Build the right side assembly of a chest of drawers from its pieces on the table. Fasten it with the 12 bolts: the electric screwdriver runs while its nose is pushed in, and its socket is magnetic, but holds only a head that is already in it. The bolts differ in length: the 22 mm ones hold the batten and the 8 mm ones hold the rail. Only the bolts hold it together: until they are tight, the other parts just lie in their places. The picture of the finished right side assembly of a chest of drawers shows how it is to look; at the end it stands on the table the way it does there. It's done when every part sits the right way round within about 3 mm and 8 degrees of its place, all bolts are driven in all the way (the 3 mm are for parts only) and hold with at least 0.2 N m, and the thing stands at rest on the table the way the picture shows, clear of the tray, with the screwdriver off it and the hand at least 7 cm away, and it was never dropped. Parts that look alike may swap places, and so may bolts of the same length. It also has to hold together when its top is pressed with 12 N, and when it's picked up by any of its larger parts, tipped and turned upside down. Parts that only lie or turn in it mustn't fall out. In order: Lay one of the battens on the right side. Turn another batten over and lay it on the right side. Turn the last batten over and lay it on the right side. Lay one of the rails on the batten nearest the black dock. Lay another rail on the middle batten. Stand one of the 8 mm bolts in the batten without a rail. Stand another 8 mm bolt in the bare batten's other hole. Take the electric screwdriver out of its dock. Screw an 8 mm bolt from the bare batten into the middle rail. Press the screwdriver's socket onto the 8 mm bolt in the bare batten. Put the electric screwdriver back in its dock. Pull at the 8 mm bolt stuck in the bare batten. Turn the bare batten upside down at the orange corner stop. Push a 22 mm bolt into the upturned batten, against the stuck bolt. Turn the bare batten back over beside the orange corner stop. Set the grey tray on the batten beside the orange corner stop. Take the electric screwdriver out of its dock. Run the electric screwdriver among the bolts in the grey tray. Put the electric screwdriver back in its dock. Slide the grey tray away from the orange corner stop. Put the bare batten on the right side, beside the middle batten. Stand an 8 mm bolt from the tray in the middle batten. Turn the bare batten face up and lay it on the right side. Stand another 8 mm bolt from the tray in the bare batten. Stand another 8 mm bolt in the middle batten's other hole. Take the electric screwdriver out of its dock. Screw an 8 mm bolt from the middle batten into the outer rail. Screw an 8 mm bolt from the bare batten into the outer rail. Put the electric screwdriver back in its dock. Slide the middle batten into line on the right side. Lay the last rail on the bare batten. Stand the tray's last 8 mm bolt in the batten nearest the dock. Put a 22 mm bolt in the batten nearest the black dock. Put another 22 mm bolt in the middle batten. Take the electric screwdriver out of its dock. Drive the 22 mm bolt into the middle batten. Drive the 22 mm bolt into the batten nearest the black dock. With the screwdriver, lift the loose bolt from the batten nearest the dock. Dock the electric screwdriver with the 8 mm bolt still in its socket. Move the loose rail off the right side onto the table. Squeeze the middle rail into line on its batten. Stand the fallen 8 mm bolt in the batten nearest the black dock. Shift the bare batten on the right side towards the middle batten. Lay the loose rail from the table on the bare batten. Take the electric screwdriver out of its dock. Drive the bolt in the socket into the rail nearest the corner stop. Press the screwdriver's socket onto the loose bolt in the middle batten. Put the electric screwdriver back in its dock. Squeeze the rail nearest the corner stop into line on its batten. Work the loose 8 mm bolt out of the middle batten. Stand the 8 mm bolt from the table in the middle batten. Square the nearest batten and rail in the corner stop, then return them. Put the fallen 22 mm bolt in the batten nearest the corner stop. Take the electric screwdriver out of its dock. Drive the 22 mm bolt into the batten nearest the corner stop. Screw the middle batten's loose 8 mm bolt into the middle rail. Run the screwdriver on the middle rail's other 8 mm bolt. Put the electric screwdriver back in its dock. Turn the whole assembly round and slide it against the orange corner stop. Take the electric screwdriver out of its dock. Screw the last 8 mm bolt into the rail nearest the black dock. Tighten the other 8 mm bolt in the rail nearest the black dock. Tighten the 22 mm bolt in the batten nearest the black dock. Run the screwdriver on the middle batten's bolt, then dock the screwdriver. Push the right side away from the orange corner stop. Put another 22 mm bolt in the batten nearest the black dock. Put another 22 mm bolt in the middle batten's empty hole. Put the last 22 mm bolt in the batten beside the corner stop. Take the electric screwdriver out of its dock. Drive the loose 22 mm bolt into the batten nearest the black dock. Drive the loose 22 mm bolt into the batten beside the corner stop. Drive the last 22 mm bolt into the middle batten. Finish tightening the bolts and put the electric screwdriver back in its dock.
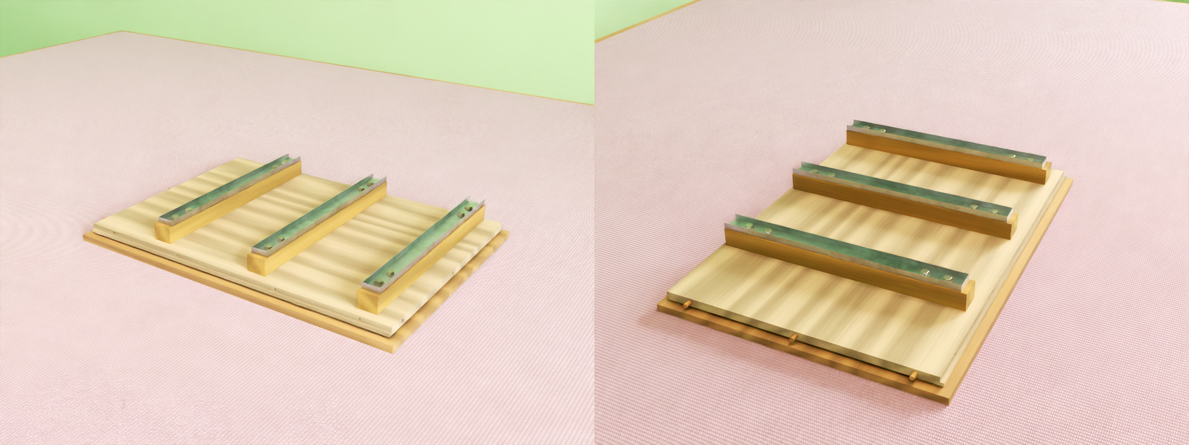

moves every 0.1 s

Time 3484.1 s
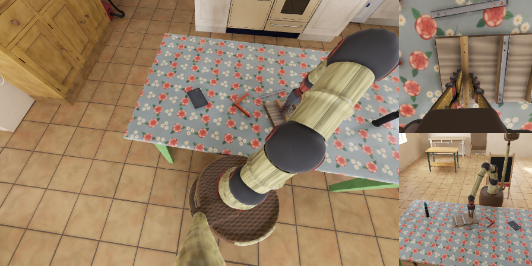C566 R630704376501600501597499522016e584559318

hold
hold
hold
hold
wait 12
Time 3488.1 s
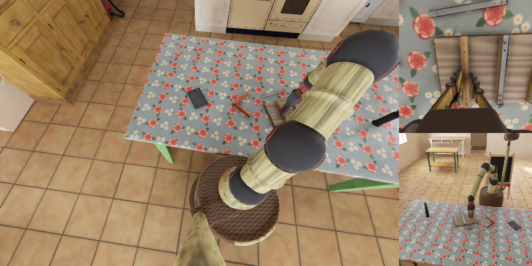C566 R630705376501600501597499522016e585559318

R499499499
hold
hold
hold
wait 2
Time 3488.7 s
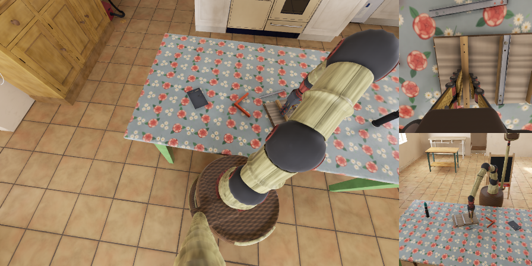C566 R630705376501600501597499522016e585560318

R500499499
R500500499
R499501498
R499502498
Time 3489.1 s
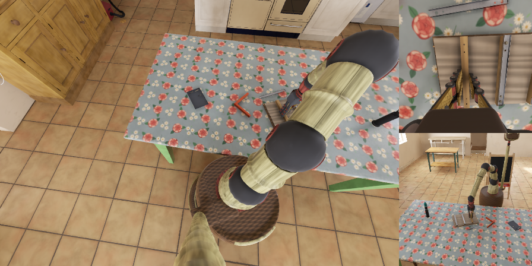C566 R630706376501600501597499522016e585560319

R499501499
R500500499
R500500499
hold
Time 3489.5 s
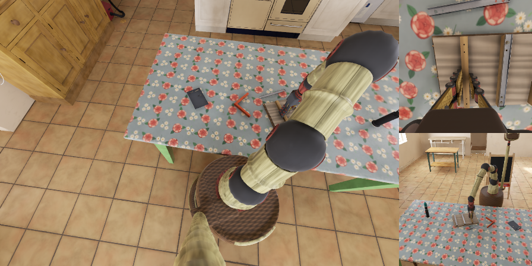C566 R630707376501600501597499522016e585561319

hold
hold
hold
hold
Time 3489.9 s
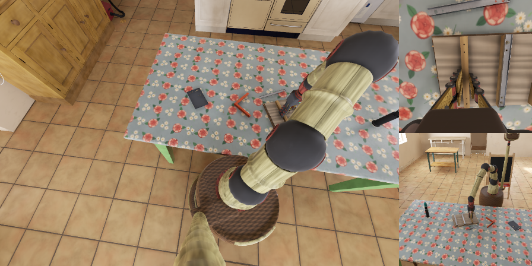C566 R631707376501600501597499522016e585561319

hold
hold
hold
hold
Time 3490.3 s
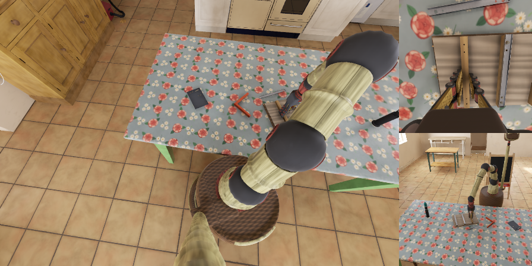C566 R631707376501600501597499522016e585561319

hold
hold
hold
hold
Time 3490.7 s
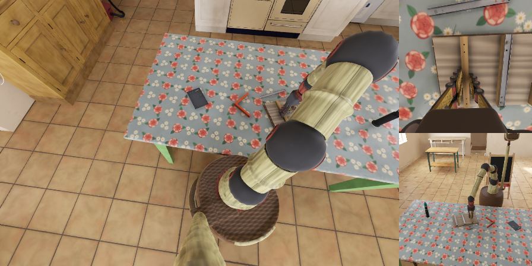C566 R631707376501600501597499522016e585561319

hold
hold
hold
hold
